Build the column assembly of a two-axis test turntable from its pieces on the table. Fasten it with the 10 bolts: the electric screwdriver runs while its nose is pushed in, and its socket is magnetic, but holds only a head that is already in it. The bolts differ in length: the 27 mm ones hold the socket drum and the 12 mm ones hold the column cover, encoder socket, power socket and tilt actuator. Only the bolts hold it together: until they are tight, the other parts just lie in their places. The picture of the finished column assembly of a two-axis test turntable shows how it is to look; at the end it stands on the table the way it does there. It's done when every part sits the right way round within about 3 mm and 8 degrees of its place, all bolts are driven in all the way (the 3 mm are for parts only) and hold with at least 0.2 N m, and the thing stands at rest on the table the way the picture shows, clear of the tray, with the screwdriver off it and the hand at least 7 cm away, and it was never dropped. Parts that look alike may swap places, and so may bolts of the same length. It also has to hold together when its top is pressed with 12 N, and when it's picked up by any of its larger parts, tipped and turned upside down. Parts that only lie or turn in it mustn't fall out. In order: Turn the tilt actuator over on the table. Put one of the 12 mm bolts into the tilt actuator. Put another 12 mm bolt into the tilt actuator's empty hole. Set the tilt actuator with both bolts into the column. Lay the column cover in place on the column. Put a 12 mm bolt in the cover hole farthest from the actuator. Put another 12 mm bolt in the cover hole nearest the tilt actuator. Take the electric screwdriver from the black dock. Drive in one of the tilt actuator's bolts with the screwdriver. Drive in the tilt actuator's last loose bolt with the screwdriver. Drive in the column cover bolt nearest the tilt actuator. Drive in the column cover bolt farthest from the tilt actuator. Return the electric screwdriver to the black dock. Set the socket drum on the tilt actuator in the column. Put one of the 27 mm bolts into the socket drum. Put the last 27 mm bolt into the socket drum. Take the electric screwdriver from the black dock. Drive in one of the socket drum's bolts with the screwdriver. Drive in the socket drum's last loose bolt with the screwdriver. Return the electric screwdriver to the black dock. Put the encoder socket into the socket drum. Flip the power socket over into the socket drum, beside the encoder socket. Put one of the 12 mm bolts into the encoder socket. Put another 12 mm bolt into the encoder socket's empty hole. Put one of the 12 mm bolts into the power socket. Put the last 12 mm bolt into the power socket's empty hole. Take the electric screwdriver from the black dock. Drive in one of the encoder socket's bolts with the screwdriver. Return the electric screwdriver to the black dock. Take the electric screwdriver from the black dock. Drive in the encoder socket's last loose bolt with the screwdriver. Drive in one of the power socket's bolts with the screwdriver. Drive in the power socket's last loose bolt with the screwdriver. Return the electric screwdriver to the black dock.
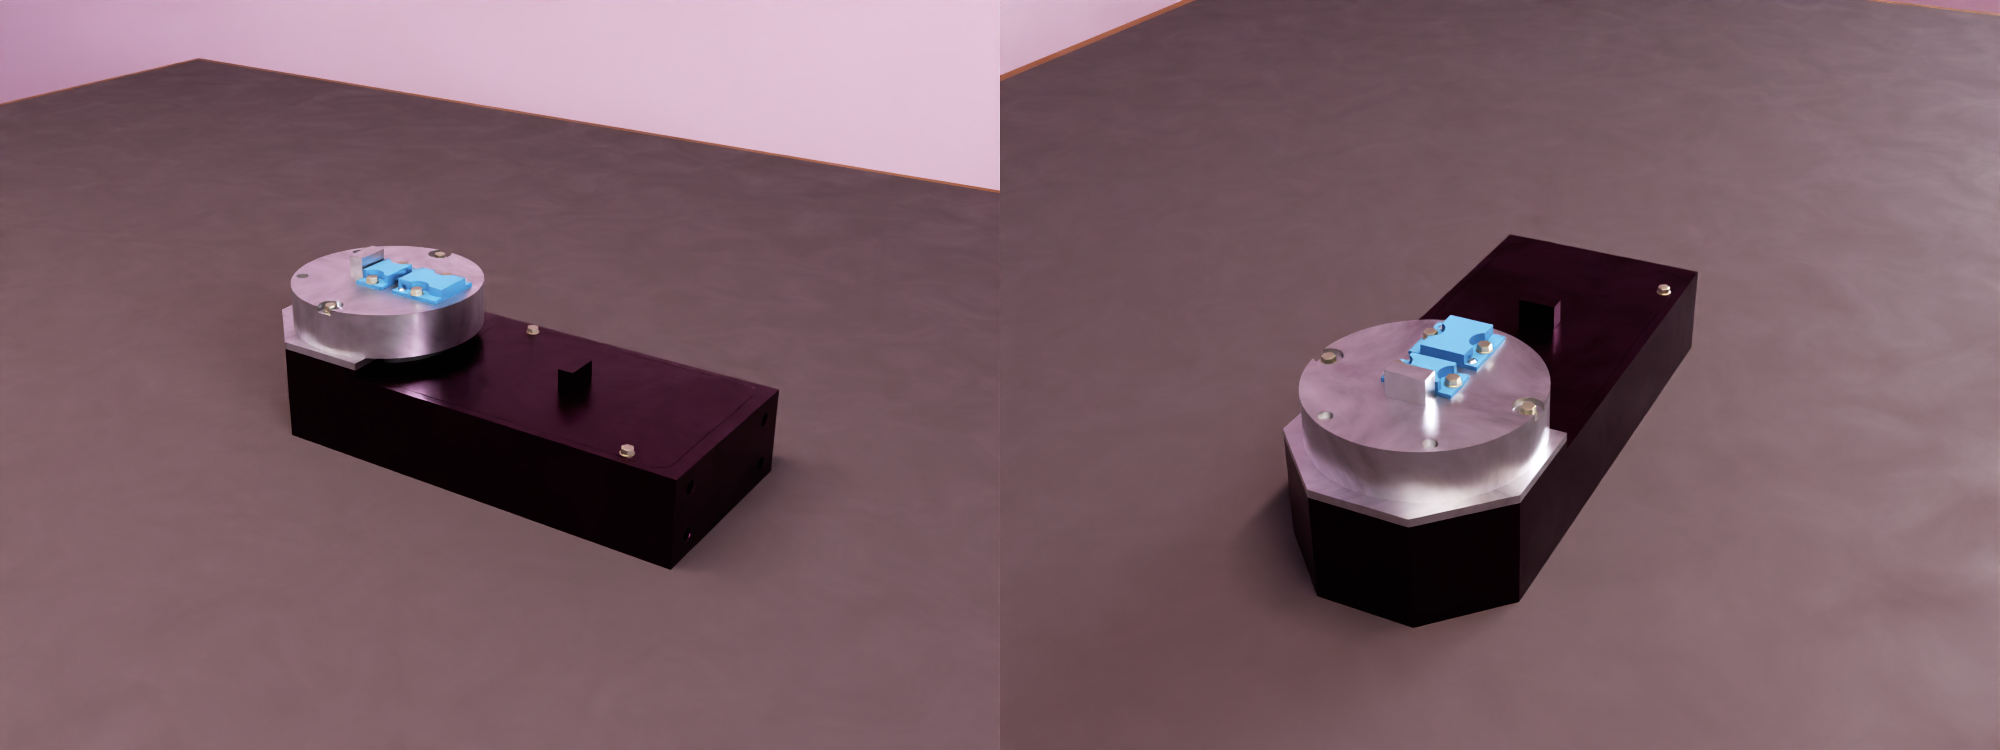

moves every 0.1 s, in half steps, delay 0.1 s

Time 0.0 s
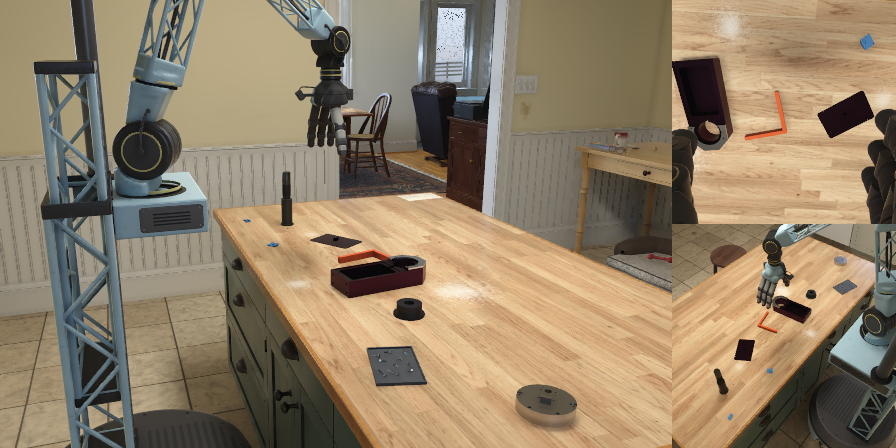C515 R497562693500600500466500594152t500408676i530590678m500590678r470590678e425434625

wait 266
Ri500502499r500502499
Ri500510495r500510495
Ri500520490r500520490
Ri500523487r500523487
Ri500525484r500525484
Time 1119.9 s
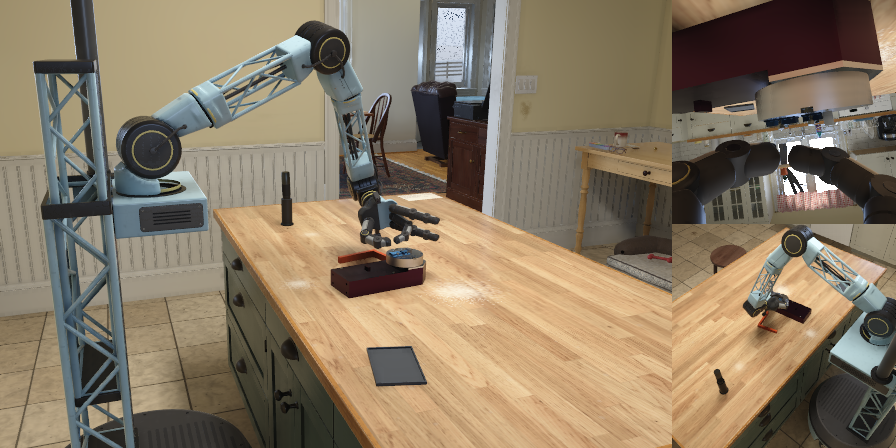C515 R540623655526538412596481520006t500485658i530625657m500513660r470625657e492497666

hold
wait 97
R500498500
R500486500e498490489
R500470500
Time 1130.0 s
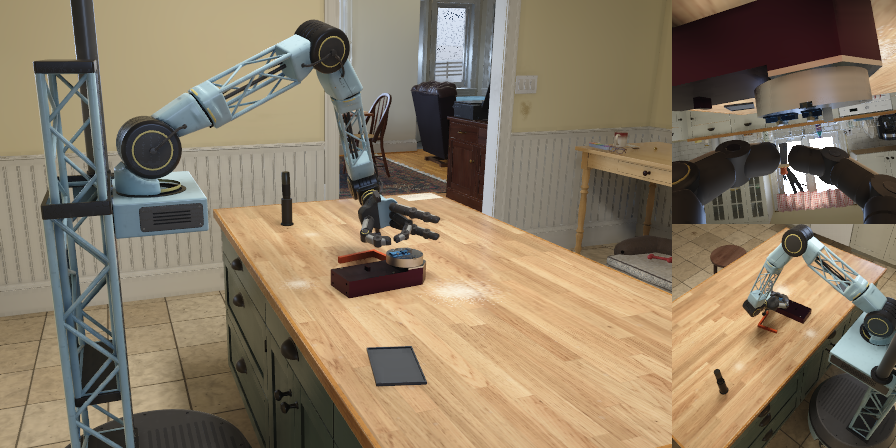C515 R540623655526538411596481520006t500485658i530625657m500513660r470625657e492496666

R500450500
R500438500
R500442500
R501456497e488470484
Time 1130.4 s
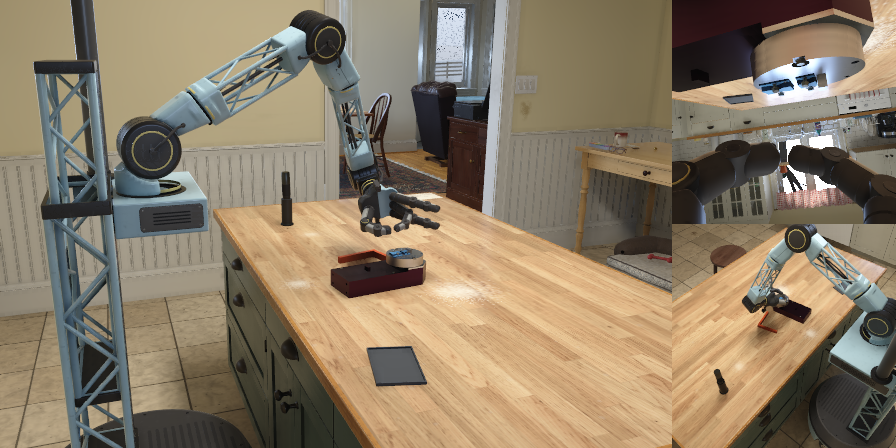C515 R540614656526538412596481521006t500485658i530625657m500513660r470625657e488489664

R501476497
hold
hold
hold
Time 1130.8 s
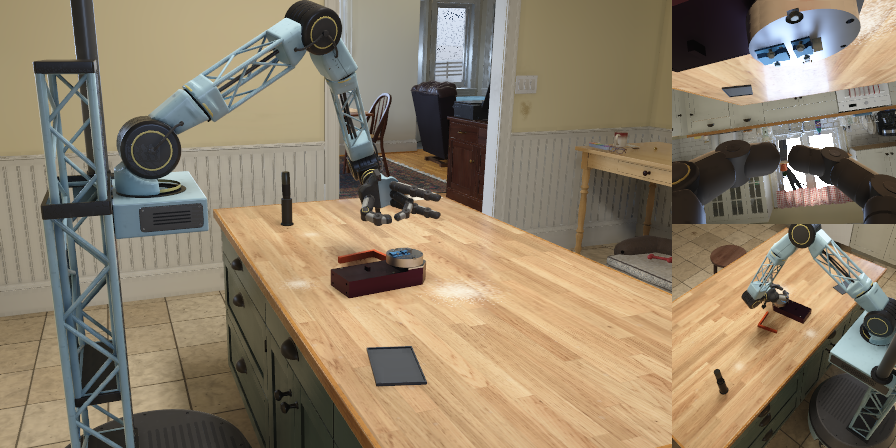C515 R540608655526539412596481520006t500484658i530625657m500513660r470625657e487485661

hold
hold
Rt500497503i500498501m500503503
Rt500484513i500491507m500518513
Rt500457522i500479515m500547521
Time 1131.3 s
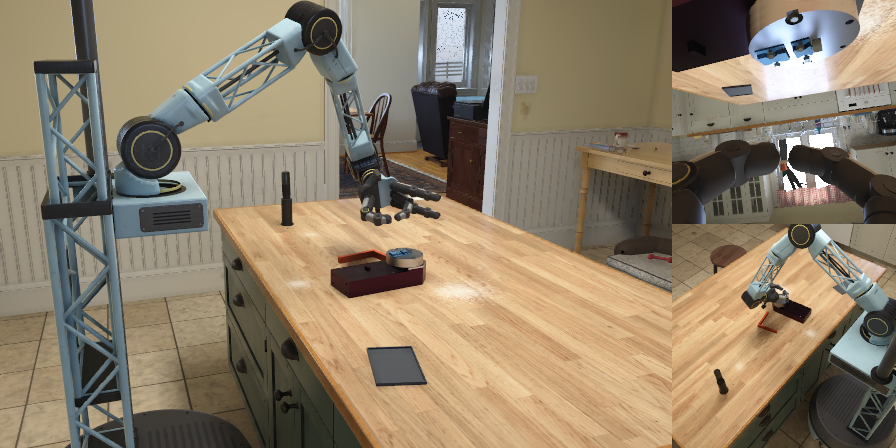C515 R540608655526538411596481520008t500483659i530623658m500515662r470625657e487485662

Rt500437518i500472518m500564516
Rt500440508i500474515m500558505
Rt500458498
Rt500478495m500516496
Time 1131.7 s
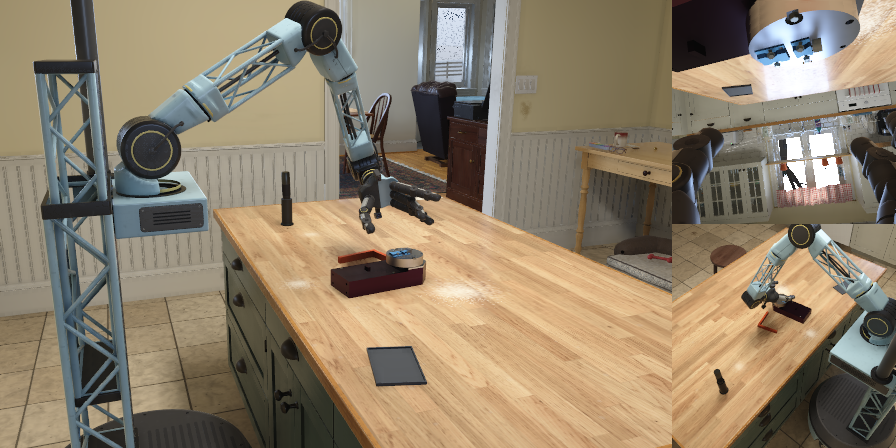C515 R540608655526538411596481520135t500423680i530595676m500581681r470625657e487485662

Rt500490496
Rt500494498i500499500
Rt500497499
hold
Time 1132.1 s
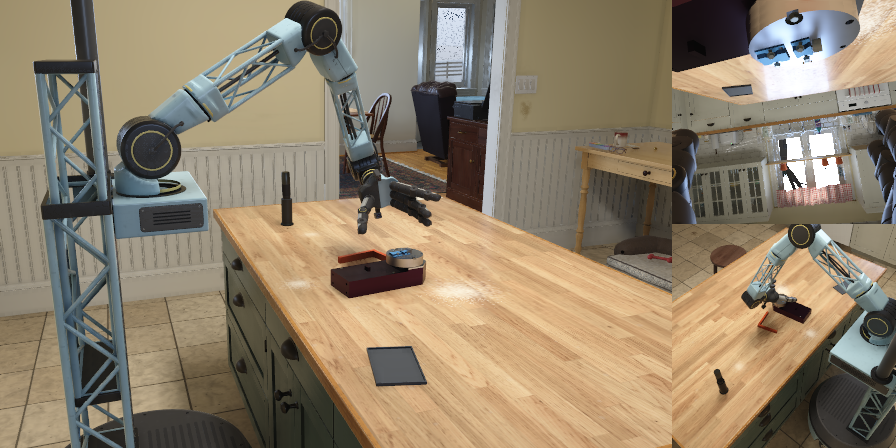C515 R540608655526538411596481520152t500408676i530590678m500590678r470625657e487485662

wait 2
Rt500502500i500498500m500498500
R499494506501500502500t500505500i500495500m500494500
R493488511503498501500t500508500i500492500m500491500
R484484527507494500500t500510500i500490500m500490500
R474482542510490501500t500511500i500490500m500490500
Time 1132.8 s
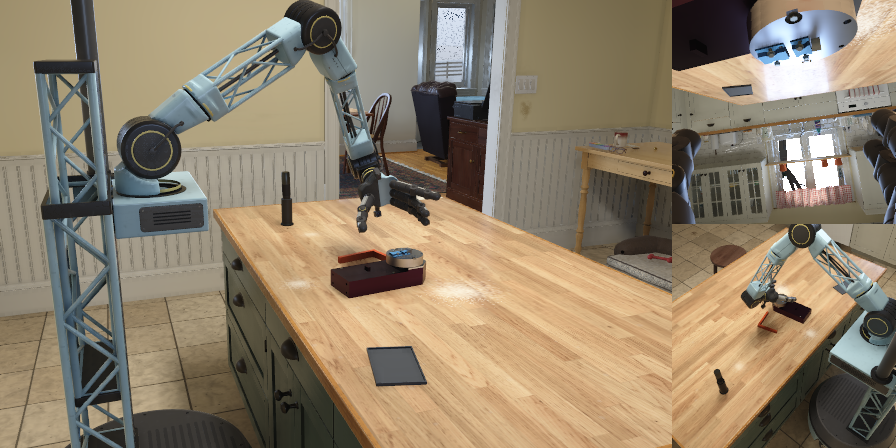C515 R539606656526539412596482521149t500412676i530585678m500584678r470625657e486484662

R465482557514488503500t500509500i500489500m500490500
R458484568518486503500t500507500i500489500m500489500e468462498
R452488579521484504500t500506500i500489500m500489500
R449490581521484504500t500506499i500489500m500489500
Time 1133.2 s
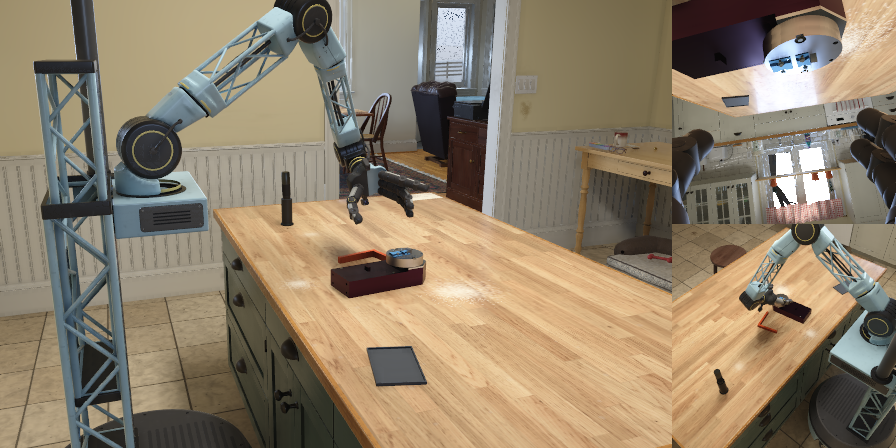C515 R533603668533548419594480527125t500423677i530572678m500571678r470625657e480477662

R450490583519482505500t500507499i500489500m500489500e469468503
R453490583520482506500t500508499i500489500m500488500
R453490583521482508500t500509500i500489500m500488500
R448490584521484508500t500509500i500489500m500488500e473474498
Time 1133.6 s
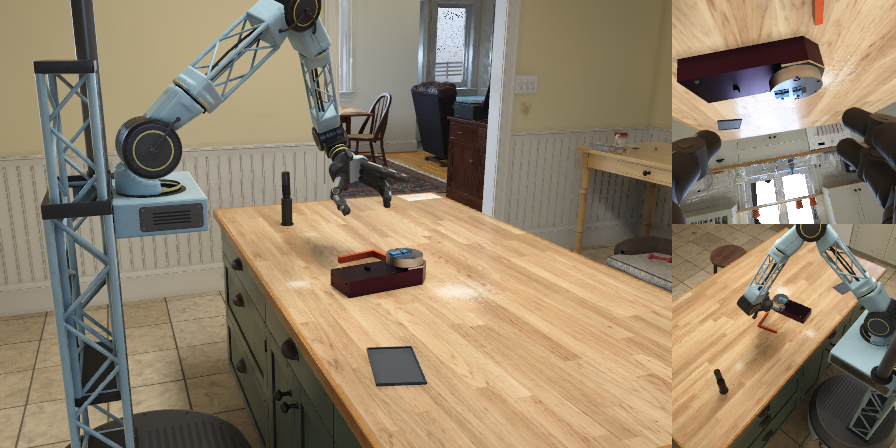C515 R522601686542560432591479537104t500431676i530559678m500558678r470625657e473470663

R448490584520482509500t500510500i500489500m500489500
R451492580519482512500t500510500i500488500m500488500
R452492579517482513500t500510500i500488500m500488500e482484494
R453490581517482513500t500510500i500490500m500495500
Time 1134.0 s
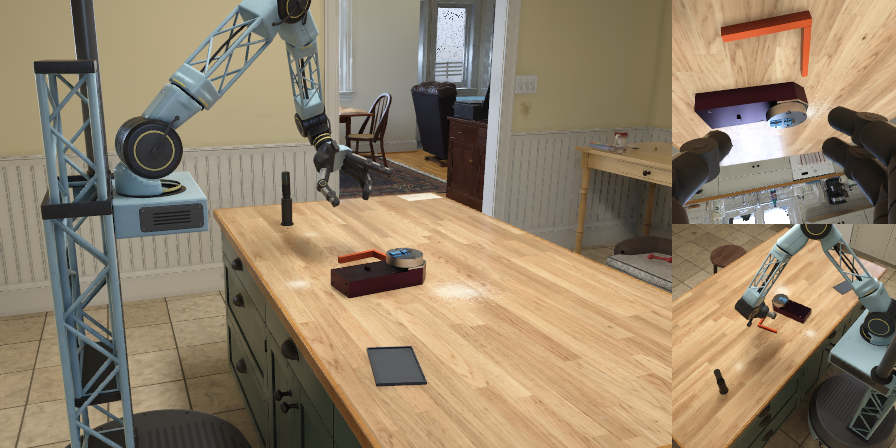C515 R512600704545571447586479546081t500441676i530546678m500544678r470625657e467465664

R453492581518480515500t500510500i500495500m500495500
R452492582518480515500t500511500i500497500e492490495
R452492582518480515500t500511500
R453492583517482516500t500501500i500498500
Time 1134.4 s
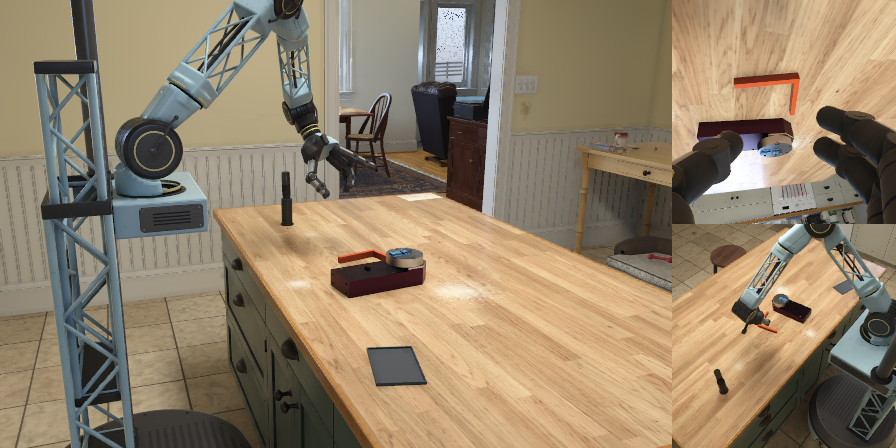C515 R501598722545581462581481555062t500451676i530537679m500537678r470625657e464463663

R450492587515480517500t500505499i500494499m500494499r500498501e505506504
R451494589513480518500t500511498i500489498m500489498r500495504
R454494585513480518500t500518496i500486496m500486496r500493506
R454494585514480519500i500491498m500491498r500492506e514516508
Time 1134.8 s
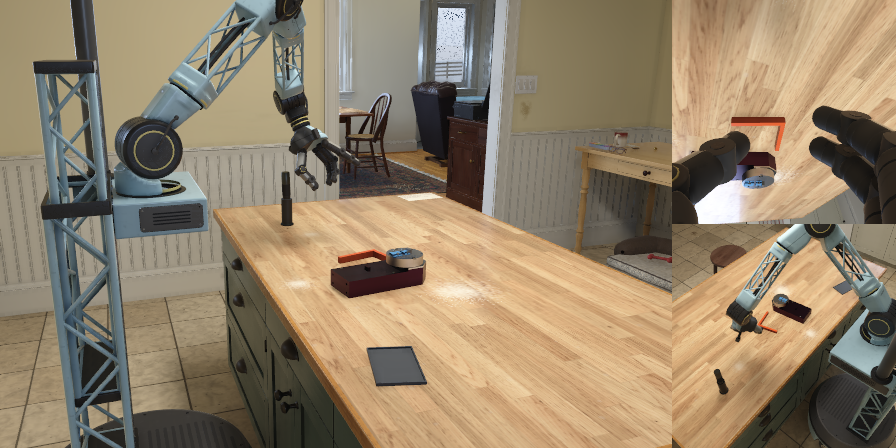C515 R491597740539589477575484565050t500458676i530532678m500532678r470622659e464464665

R453492583513478520500t500498501i500508501m500508501r500504497
R456492581512478519500m500512503e522526510
R454494582512478519500i500511502
R453494583510478520500
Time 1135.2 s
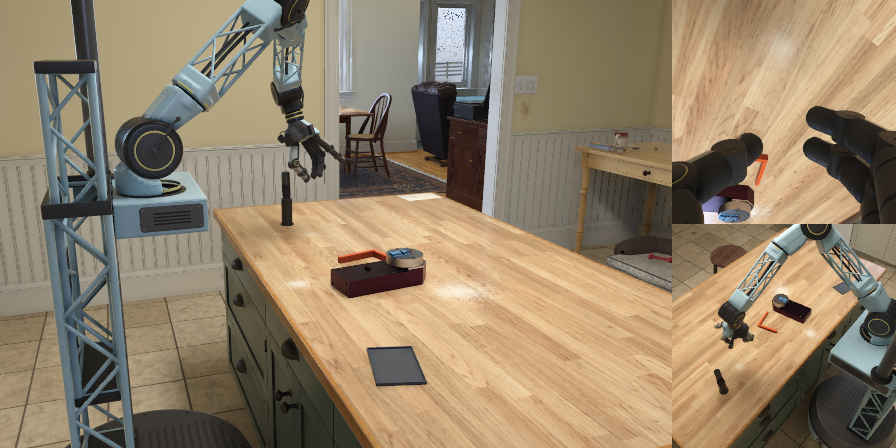C515 R481595758529595490566488574041t500466675i530531677m500531677r470622659e467468667

R454494585506478522500r500501499e528544527
R452496586506478522500
R455498584506478522500
R455496579506478522500e524554535
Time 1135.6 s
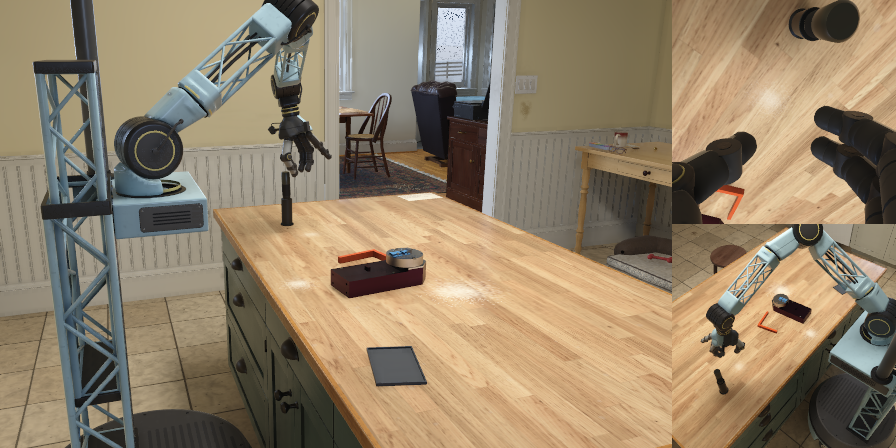C515 R470594776516599498554493584049t500463676i530535678m500535678r470624657e472476673

R460496572507480519500
R469498559505484516500
R478496544505488511500
R485498528503492508500
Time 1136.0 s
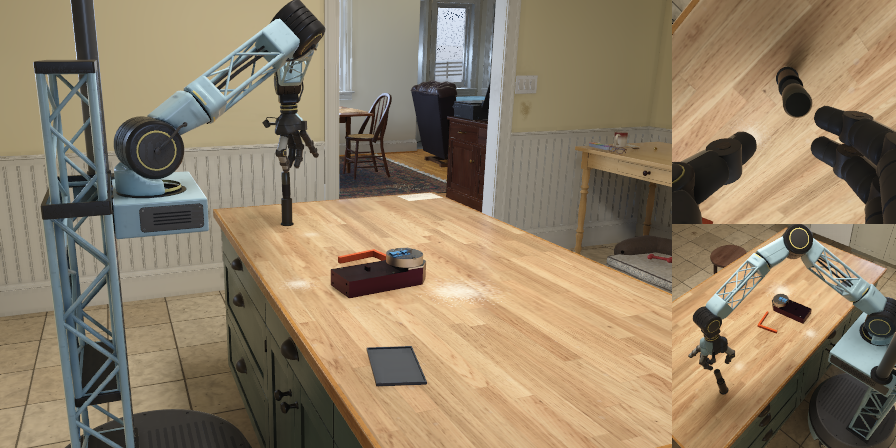C515 R461593792502600503543497590050t500462676i530535678m500535678r470625657e476486681

R496498512502496503500
hold
hold
hold
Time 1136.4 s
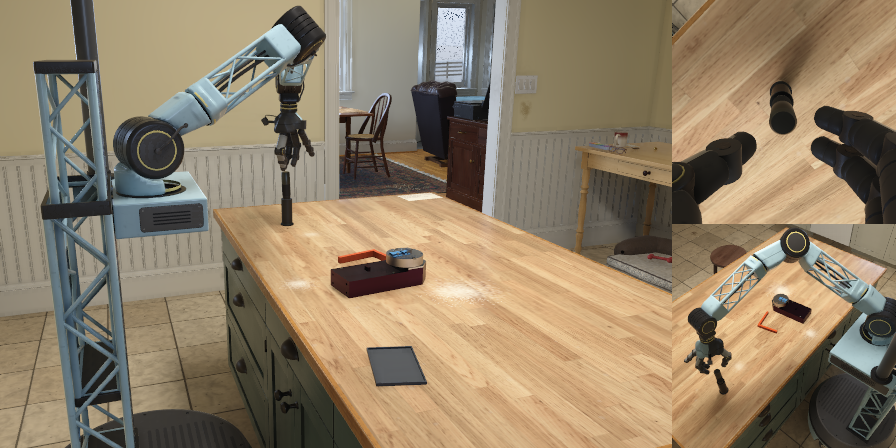C515 R459593796498600504539497592050t500462676i530535678m500535678r470625657e476489683

R500500500
hold
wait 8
R500506500e507510500
R498516501
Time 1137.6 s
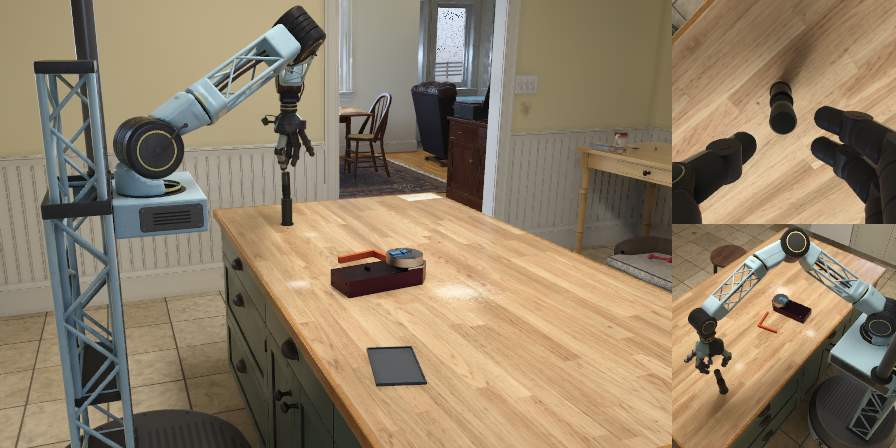C515 R459593796498600504539497592050t500462676i530535678m500535678r470625657e476489683

R500532500
R497542499
R499554498
R502564499
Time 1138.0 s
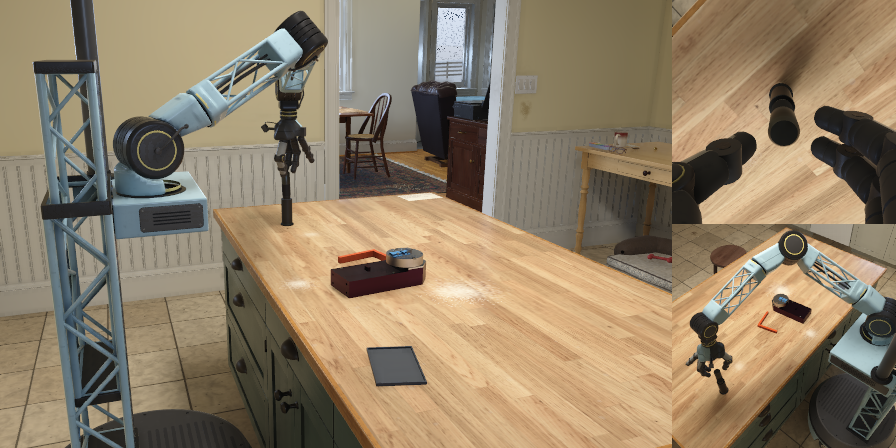C515 R459600796498600504539497592050t500462676i530535678m500535678r470625657e477492685

R502562499e513532513
R500554500
R500540500
R500526500
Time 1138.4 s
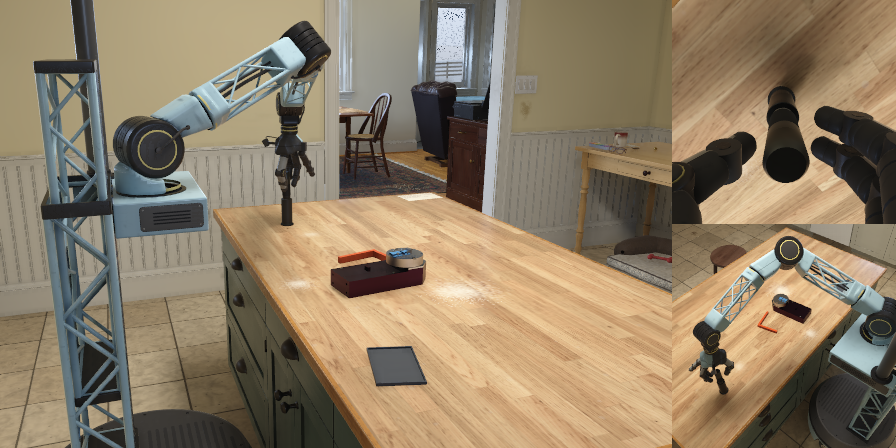C515 R459613796498600504539497592050t500462676i530535678m500535678r470625657e479498687

R500512500
hold
hold
hold
hold
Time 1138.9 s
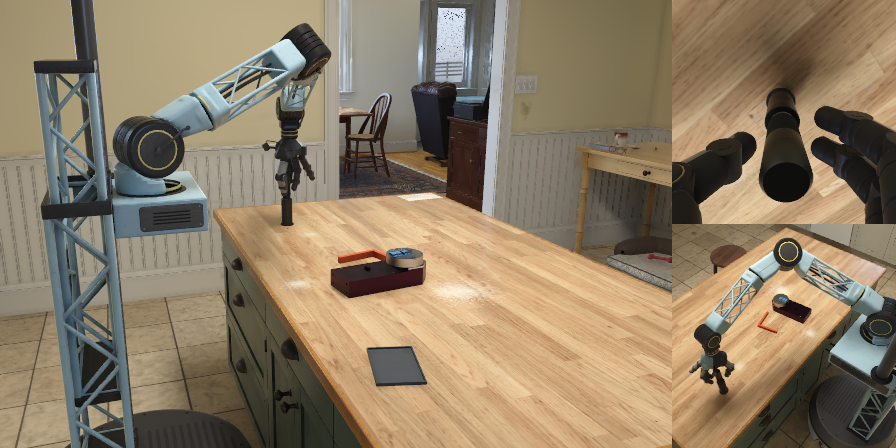C515 R459615796498600504539497592050t500462676i530535678m500535678r470625657e479500688

Rt500501500i500499500m500499500
Rt500504500i500496500m500495500
Ri500495500
Rt500504500m500495500
Rt500504500i500495500m500495500
Rt500504500i500496500m500495500
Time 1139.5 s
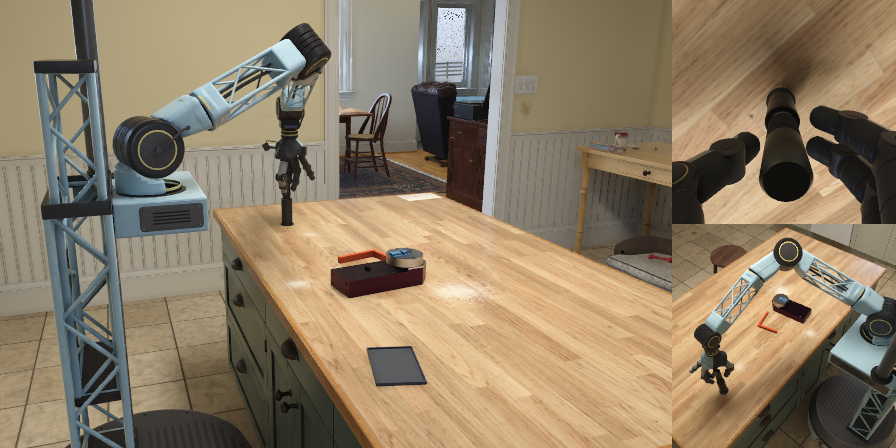C515 R459615796498600504539497592041t500466676i530531678m500530678r470625657e479500688

Rt500504500i500496500m500495500
Rt500504500i500496500m500495500
Rt500504500i500496500m500495500
Rt500504500i500496500m500495500
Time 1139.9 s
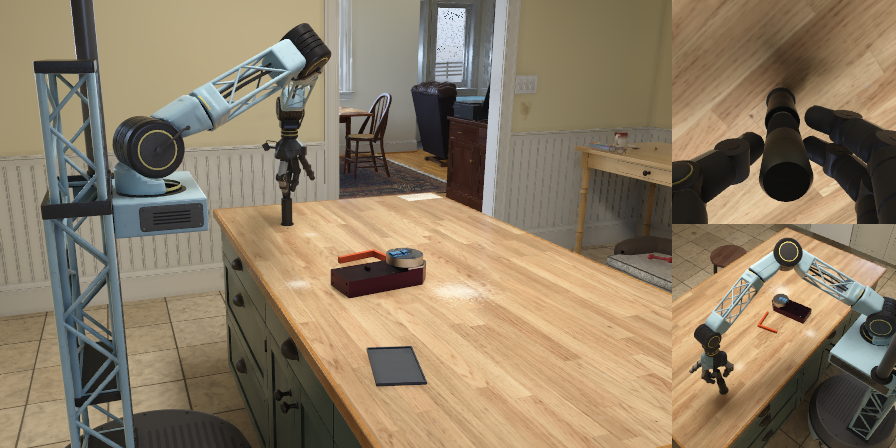C515 R459615796498600504539497592031t500470675i530526678m500525678r470625657e479500688

Rt500504500i500496500m500495500
Rt500504500i500496500m500495500
Rt500504500i500496500m500495500
Rt500504500i500496500m500500499
Rt500499500i500496500m500500499
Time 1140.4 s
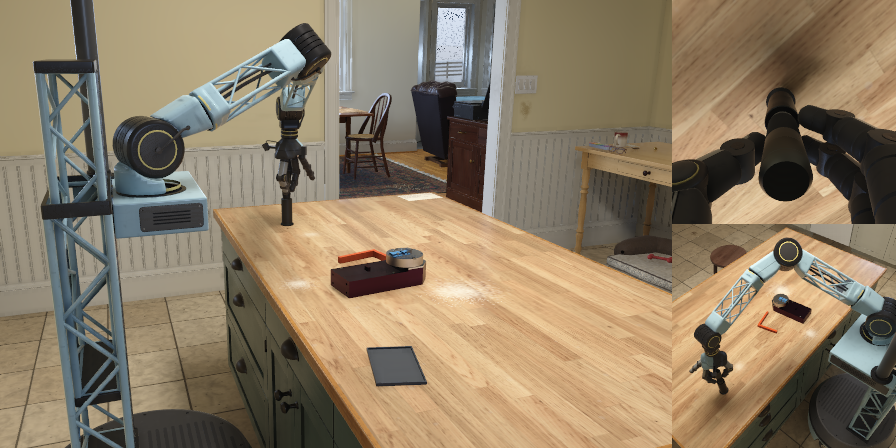C515 R459615796498600504539497592021t500475676i530520678m500519679r470625657e479500688

Ri500496500
Ri500496500
Ri500496500
Ri500496500m500501500
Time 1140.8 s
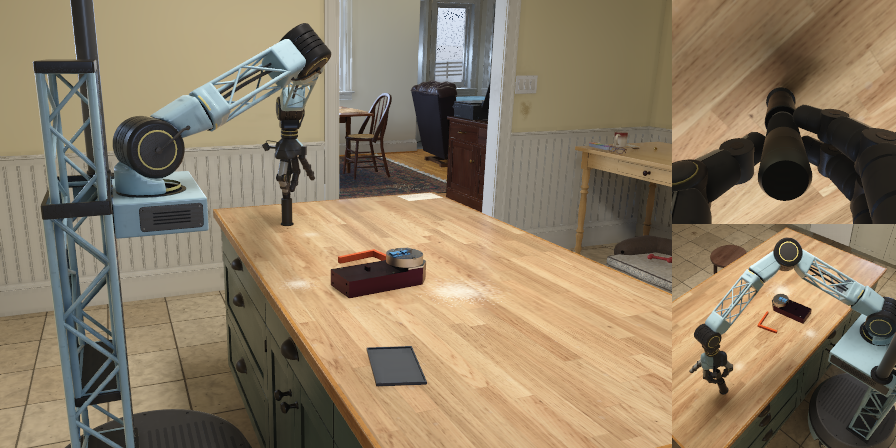C515 R459615796498600504539497592023t500474676i530516678m500520678r470625657e479500688

R499500498t500501500i500499500m500499500
Rt500509497i500494497m500493498r500497503
Rt500517494i500488495m500487496r500493506
Rt500520492i500485493m500485494r500493506
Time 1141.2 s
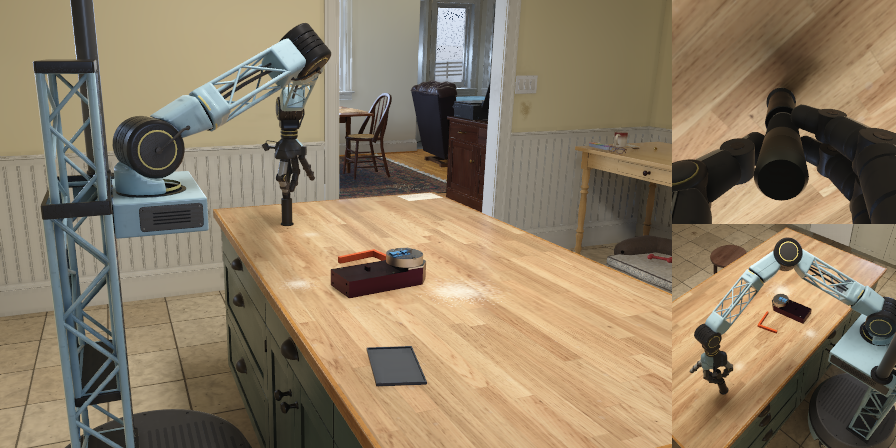C515 R459615796498600504539497592020t500475675i530514678m500519678r470624658e479500688

Rr500492506
Rt500519493i500485494m500484494r500492506
Rt500518493r500492506
Rr500492505
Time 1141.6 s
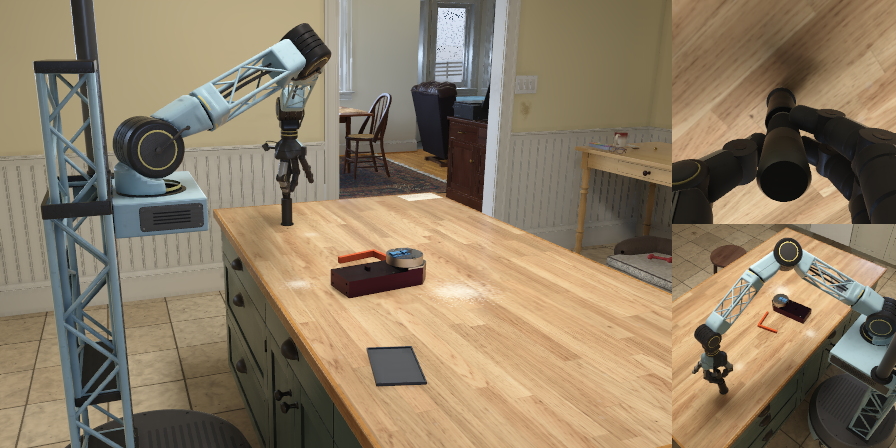C515 R459616796498600504539497592017t500477675i530513677m500518677r470614666e479500688

R500492500r500492505
R500484500r500492505
R500472500r500492505
R500460500i500486494
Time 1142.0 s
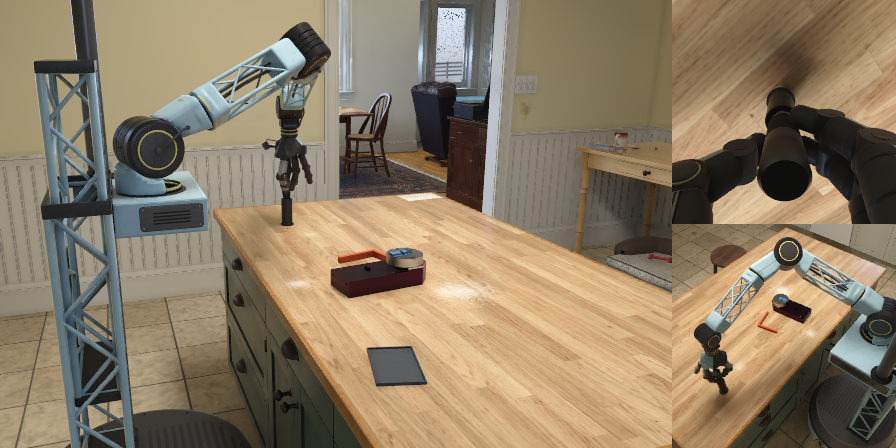C515 R459614796498600504539497592017t500477675i530513677m500518677r470605672e479499688

R500446500r500496502e498480485
R499434498
R501430497
R498428501r500499500
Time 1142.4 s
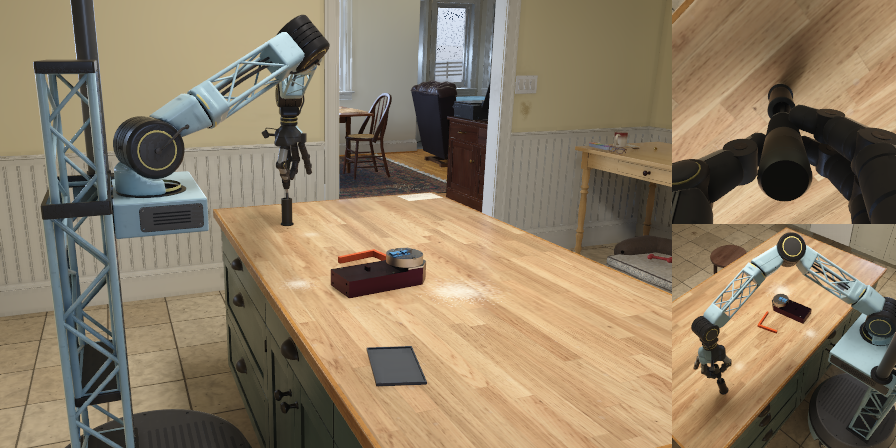C515 R459602796498600504539497592017t500478675i530513677m500518677r470599675e478495686

R498436501r500498501
R501446502r500498501e496484490
R501458502r500497501
R500470500r500498500
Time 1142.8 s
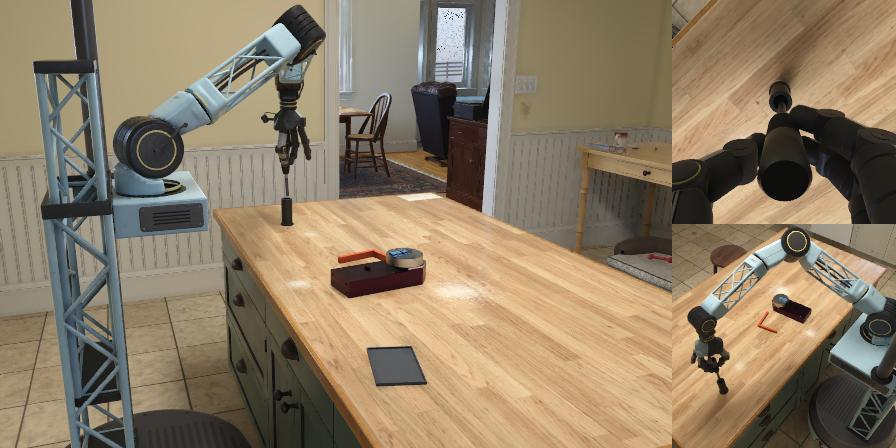C515 R459590796498600505539496592017t500478675i530513677m500518677r470598675e476489683

R499482498r500498500
Rr500499500
hold
hold
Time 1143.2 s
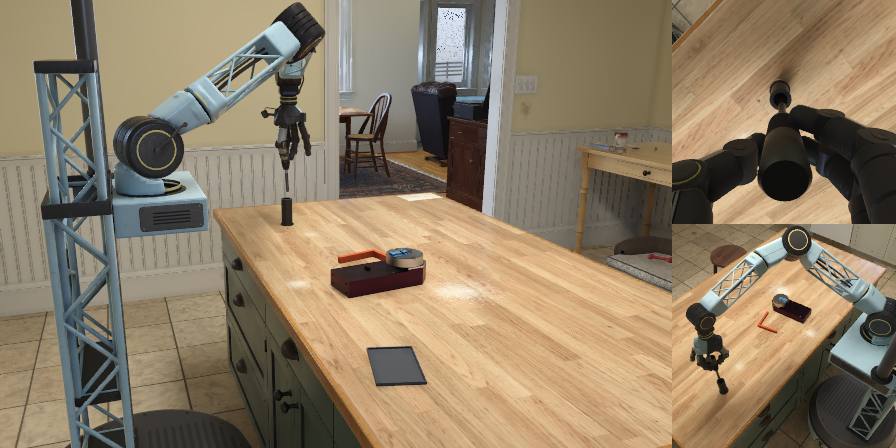C515 R459587796498600504539497592017t500478675i530513677m500518677r470595676e476487682

hold
hold
R500498500
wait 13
R501496494
R506494487501502502500
R515494472501506502500
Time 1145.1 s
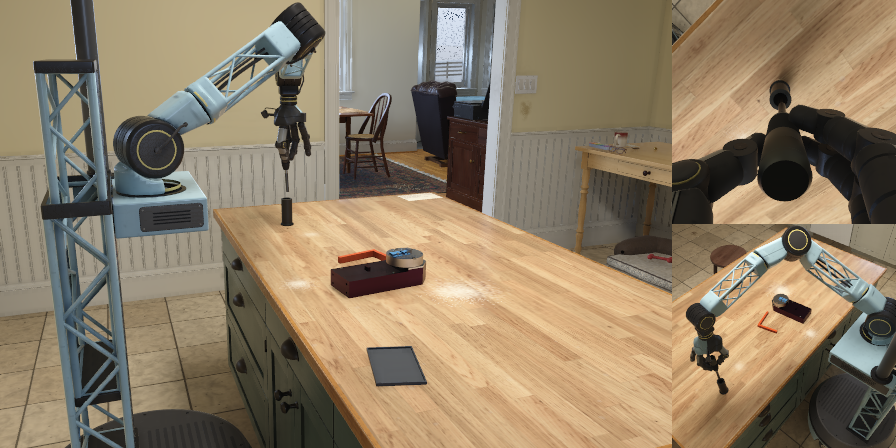C515 R459587796498600504539497592017t500478675i530513677m500518677r470595676e476487682

R528494454500508500500
R541494437500512500500e518476442
R549496423501514502500m500484493
R555500414499516503500
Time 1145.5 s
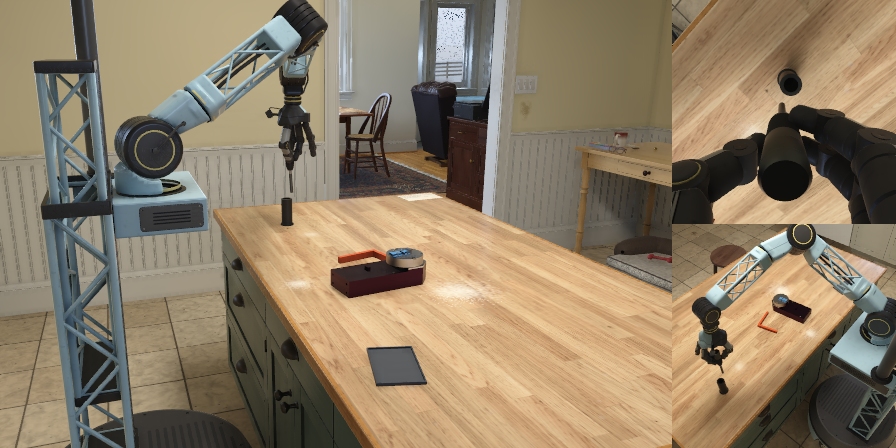C515 R465586787498600505545496589017t500478675i530513677m500518677r470595676e478483674

R553502411498516501500e518472423
R551502412498516501500
R554500413499516503500
R554500413499516503500e509476424
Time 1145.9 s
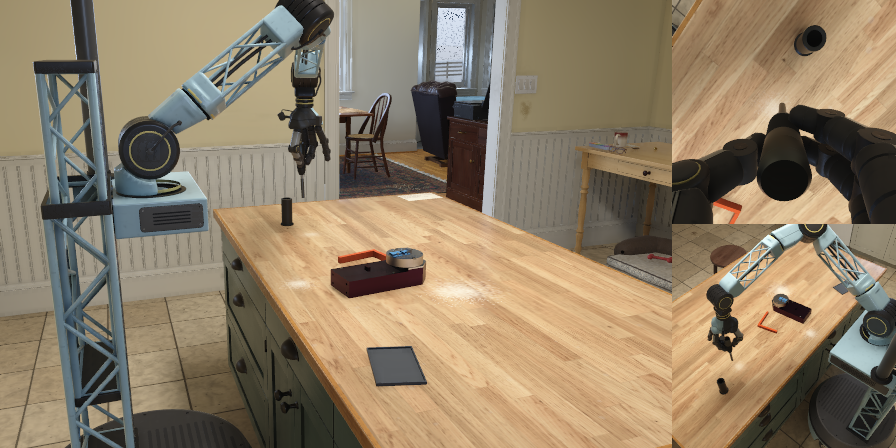C515 R476587769498600505555497584017t500477675i530513677m500518677r470595676e482476657

R555502414500516500500
R554504413500516500500e504480427
R552504409498516501500
R554504408498516501500e501484426
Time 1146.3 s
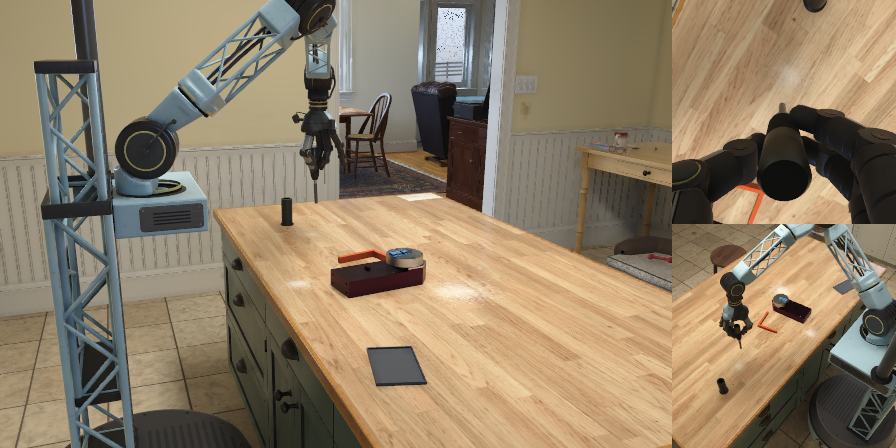C515 R487587751499600506564496577017t500478675i530513677m500518677r470595676e483471641

R555502410498516501500
R558502410499516503500
R556504411501516502500e495488430
R555504410500516500500
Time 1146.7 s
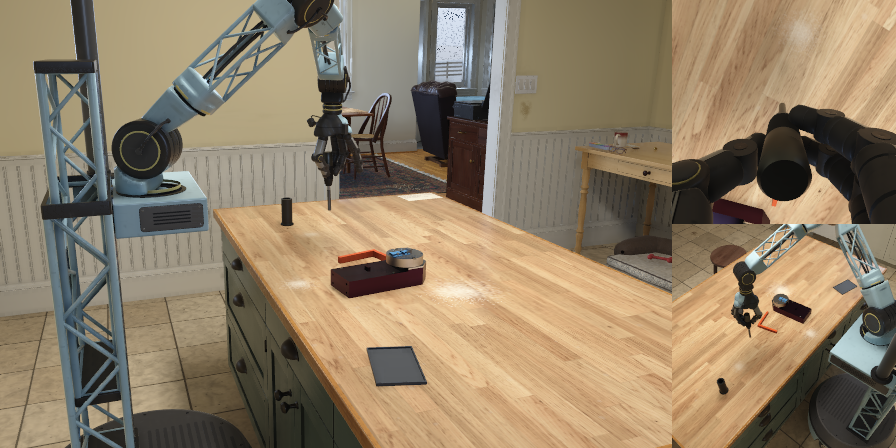C515 R499588732498600506573497569017t500478675i530513677m500518677r470595676e482467626

R555500410498516501500e490492434
R554498413498516501500i500487495
R554502413500516500500e490496438
R553502415500514500500
